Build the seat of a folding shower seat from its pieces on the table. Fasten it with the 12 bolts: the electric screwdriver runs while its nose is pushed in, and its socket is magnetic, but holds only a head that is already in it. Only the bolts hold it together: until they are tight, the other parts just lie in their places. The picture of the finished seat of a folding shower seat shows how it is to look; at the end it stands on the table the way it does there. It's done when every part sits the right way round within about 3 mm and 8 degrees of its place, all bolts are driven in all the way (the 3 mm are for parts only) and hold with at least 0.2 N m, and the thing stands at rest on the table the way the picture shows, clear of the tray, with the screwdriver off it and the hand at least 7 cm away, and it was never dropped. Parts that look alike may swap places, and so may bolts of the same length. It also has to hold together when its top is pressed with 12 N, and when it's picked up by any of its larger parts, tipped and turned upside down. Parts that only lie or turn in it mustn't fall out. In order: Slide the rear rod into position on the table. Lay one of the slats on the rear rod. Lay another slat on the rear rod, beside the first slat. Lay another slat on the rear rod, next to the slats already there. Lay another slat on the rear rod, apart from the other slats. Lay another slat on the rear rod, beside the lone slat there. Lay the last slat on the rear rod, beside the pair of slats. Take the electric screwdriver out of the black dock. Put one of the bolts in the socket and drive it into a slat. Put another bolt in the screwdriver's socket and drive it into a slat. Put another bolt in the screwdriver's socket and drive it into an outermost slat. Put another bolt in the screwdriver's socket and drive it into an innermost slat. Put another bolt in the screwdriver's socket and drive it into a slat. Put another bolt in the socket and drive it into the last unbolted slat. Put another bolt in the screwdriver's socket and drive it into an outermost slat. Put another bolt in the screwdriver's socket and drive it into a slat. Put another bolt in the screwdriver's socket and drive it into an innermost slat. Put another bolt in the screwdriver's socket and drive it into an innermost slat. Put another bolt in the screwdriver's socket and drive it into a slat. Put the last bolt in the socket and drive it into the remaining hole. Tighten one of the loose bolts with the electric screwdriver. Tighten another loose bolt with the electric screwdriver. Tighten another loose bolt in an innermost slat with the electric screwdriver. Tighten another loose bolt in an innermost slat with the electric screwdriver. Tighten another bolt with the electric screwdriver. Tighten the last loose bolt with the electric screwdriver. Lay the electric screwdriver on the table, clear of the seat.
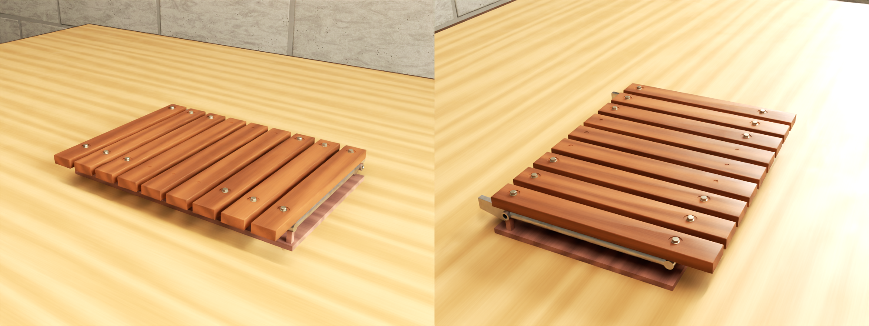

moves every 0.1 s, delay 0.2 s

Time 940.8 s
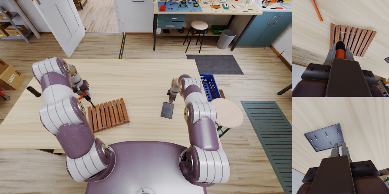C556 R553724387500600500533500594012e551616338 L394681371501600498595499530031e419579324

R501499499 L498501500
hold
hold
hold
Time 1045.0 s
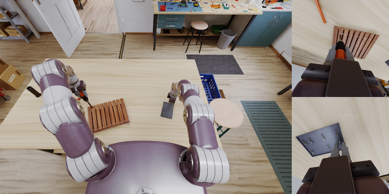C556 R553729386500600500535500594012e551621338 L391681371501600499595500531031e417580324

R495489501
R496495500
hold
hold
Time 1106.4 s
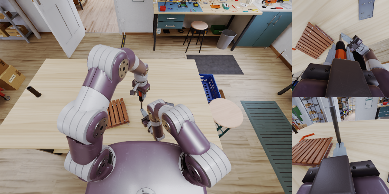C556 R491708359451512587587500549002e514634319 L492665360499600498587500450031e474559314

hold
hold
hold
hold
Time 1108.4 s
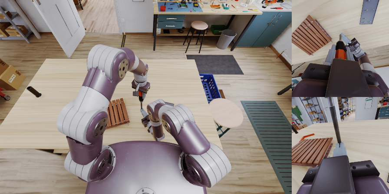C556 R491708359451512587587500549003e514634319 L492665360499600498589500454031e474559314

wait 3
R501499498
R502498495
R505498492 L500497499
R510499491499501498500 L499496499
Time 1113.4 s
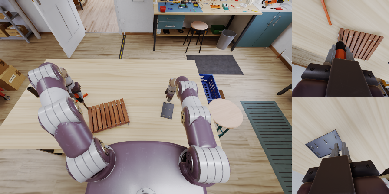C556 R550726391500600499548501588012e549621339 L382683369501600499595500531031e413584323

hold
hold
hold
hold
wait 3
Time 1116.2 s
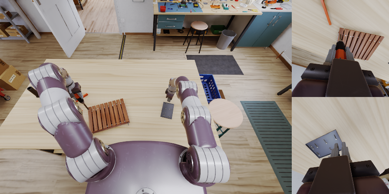C556 R550726391500600499548501588012e549621339 L383684368500600499595500531031e413584323

L501501498
L501501499
L501498499
hold
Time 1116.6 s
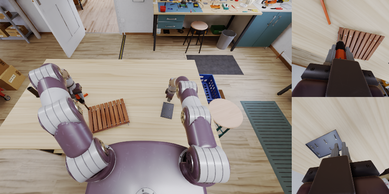C556 R550726391500600499548501588012e549621340 L383685368501600499595500531031e413584323

hold
hold
hold
hold
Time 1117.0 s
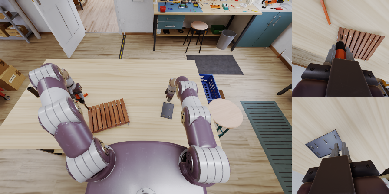C556 R550726391500600499548501588012e549622340 L383685368501600499595500531031e413584323

hold
hold
hold
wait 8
L500497498
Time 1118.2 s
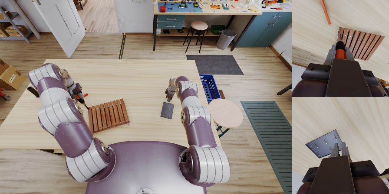C556 R550726391500600499548501588012e549621340 L383685368501600499595500531031e413584323

L500498498
hold
L501499499
L501500499
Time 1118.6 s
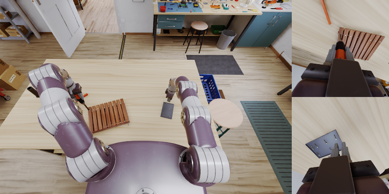C556 R550726391500600499548501588012e549621340 L383685368501600499595500531031e413584323

L501500499
L501499498
L501499498
L501499499
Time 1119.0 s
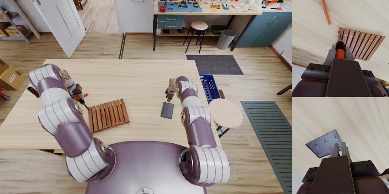C556 R550726391500600499548501588012e549621339 L383686368501600499595500531031e413585323

L501499499
L500499499
L499500498
L499501499
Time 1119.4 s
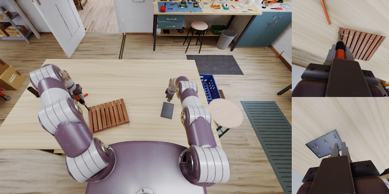C556 R550726391500600499548501588012e549621340 L383687368501600499595500531031e412585323

hold
L501499499
L501498499
hold
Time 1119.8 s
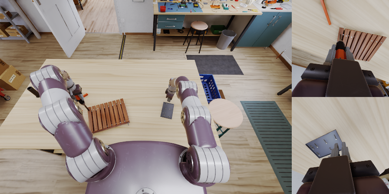C556 R550726391500600499548501588012e549621340 L382688368501600499595500531031e412586323

L501498499
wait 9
L501498498
hold
L502498497
L503498498
L504498499
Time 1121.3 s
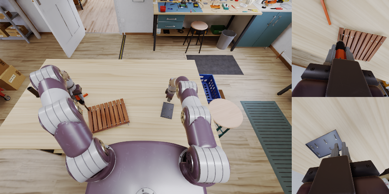C556 R550726391500600499548501588012e549621340 L382688368501600499595500531031e412586323

hold
L501498500
hold
L500498500
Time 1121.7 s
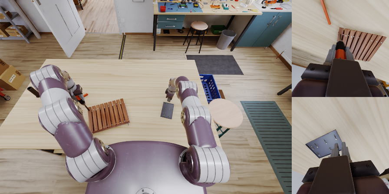C556 R550726391500600499548501588012e549621340 L383688368500600499595500531031e412586323

L499498500
hold
L500498498
hold
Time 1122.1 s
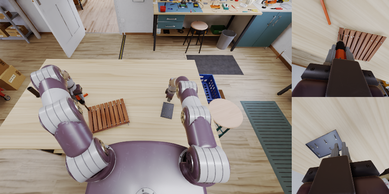C556 R550726391500600499548501588012e549621340 L383688368501600498595500531031e412586323

hold
L501498499
L502499499
hold
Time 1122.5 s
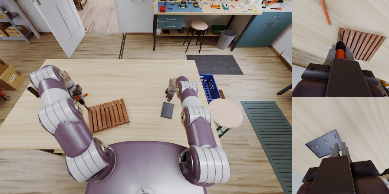C556 R550726391500600499548501588012e549621340 L383688368501600499595500531031e412586323

L501500499
L501501499
hold
hold
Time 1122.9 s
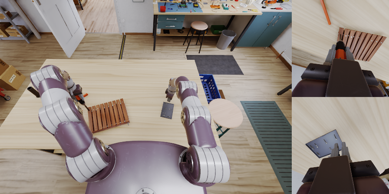C556 R550726391500600499548501588012e549622340 L383688368501600499595500531031e412586324

L501501499
hold
L501501498
L500501498
hold
L501502499
hold
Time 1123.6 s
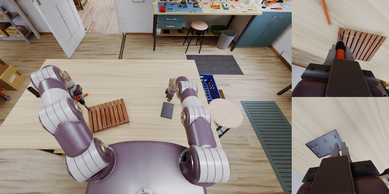C556 R550726391500600499548501588012e549622340 L383688368501600499595500531031e412586324

hold
hold
L500502498
hold
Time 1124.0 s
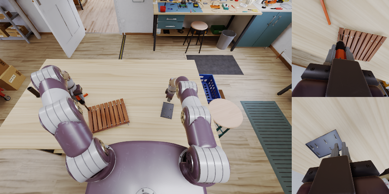C556 R550726391500600499548501588012e549622340 L383688368500600499595500531031e412587324

L501502499
hold
hold
L501502498
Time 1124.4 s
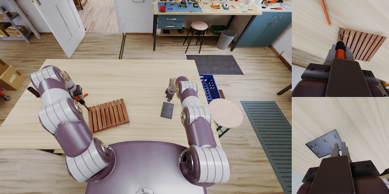C556 R550726391500600499548501588012e549622340 L383689368500600499595500531031e412587324

hold
hold
hold
hold
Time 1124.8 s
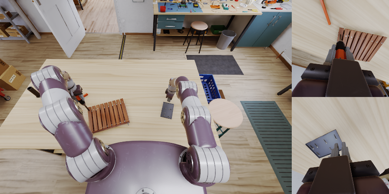C556 R550726391500600499548501588012e549622340 L383689368500600499595500531031e412587324

hold
hold
hold
hold
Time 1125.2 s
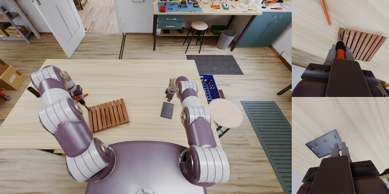C556 R550726391500600499548501588012e549622340 L383689368500600499595500531031e412587324

hold
hold
hold
L501502499
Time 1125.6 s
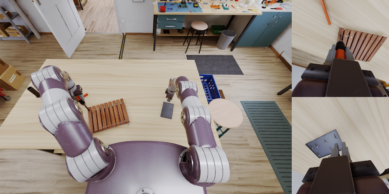C556 R550726391500600499548501588012e549622340 L383689368500600499595500531031e412587324

hold
L501502499
hold
hold
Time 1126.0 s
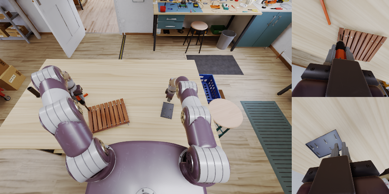C556 R550726391500600499548501588012e549622340 L383689368500600499595500531031e412587324

hold
hold
hold
hold
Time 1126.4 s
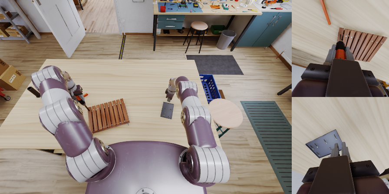C556 R550726391500600499548501588012e549622340 L383689368500600499595500531031e412587324

hold
hold
hold
hold
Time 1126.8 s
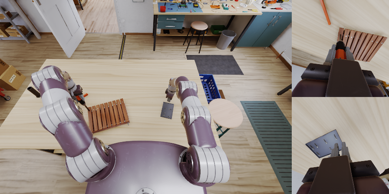C556 R550726391500600499548501588012e549622340 L383689368500600498595500531031e412587324

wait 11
L501500498
L500499498
L500497499
L501496499
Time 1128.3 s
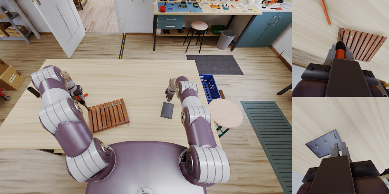C556 R550726391500600499548501588012e549622340 L383689368501600499595500531031e412587324

L501494499
L501490499
L502486499
L502486499
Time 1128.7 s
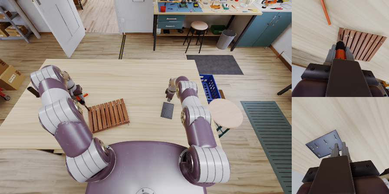C556 R550726391500600499548501588012e549621339 L383688368501600498595500531031e412586323

L501487499
L501489499
hold
hold
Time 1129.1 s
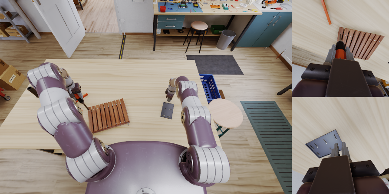C556 R550726391500600499548501588012e549621340 L383683368501600499595500531031e413582322

hold
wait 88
R501500499500500500488
R501504498
R501510498
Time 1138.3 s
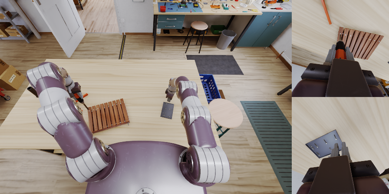C556 R550726391500600499548501588012e549622339 L383682368501600499595500531031e413582322

R501515498
R501517498
R501515499
R501510498
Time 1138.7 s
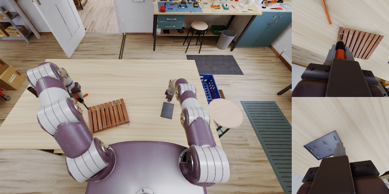C556 R550731391500600499548501588000e549627339 L383682368501600499595500531031e413582322

R501505498
hold
hold
hold
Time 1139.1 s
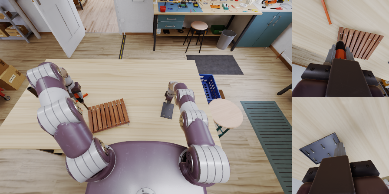C556 R550736391500600499548501588000e549634337 L383682368501600499595500531031e413582322

hold
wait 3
R501501499
R500502499
R500502498
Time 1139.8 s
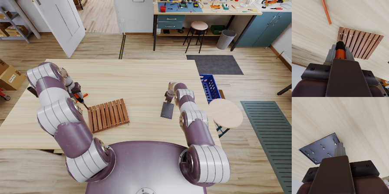C556 R550736391500600499548501588000e549634337 L383682368501600499595500531031e413582322

R500501496
R499500494
R498499494
R498499494
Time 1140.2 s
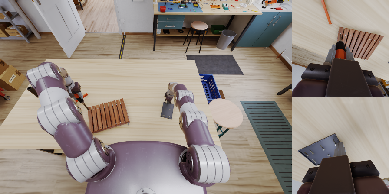C556 R550737390500600499548501588000e549636336 L383682368501600499595500531031e413582322

R499499494
R499499494
R498499494
R498499494
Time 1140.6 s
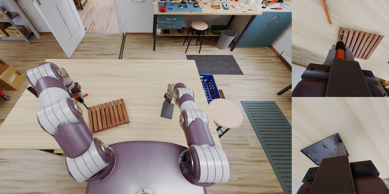C556 R548737388500600500548500588000e548632337 L383682368501600499595500531031e413582322

R498498494
R498498495
R498498495
R499499495
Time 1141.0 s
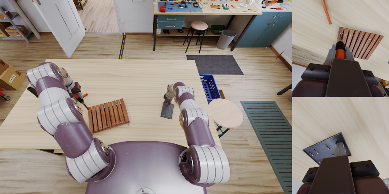C556 R547737386500600499548500588000e548630338 L383682368501600499595500531031e413582322

R500499496
hold
hold
hold
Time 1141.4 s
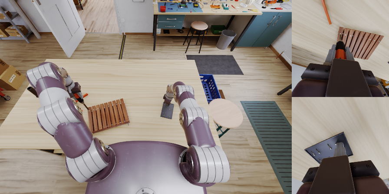C556 R547737385500600499548500588000e547628338 L383682368501600499595500531031e413582322

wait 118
R501498499
R501496499
R501494499
R501493499
R501490499500499500500
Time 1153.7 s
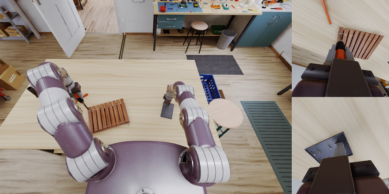C556 R547736385500600499548501588000e547627338 L383682368501600499595500531031e413582322

R500488499500497500514
R497488499500493500512
R495489498500488500500
R492488498500481501500
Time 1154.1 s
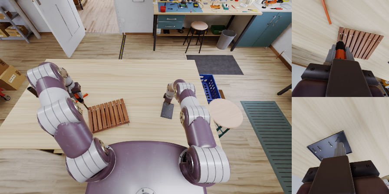C556 R546732385500600500545500589000e547622339 L383682368501600499595500531031e413582322

R490488497500476501500
R488490497500474500500
R488492497500473500500
R490494497500477500500
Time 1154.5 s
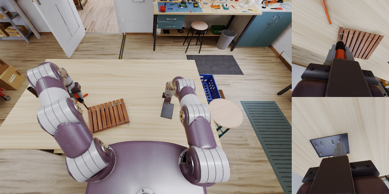C556 R542727385500600500515500599012e544616340 L383682368501600499595500531031e413582322

R492497498500482500500
R495500498500488500500
R499501498500494500500
R500501498500498501500
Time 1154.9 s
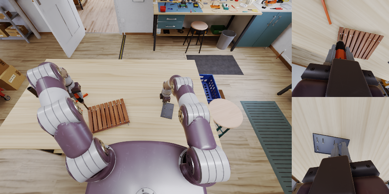C556 R538726384500600500483500598012e541615339 L383682368501600499595500531031e413582322

R501500499500499501500
R501499499500500500500
hold
hold
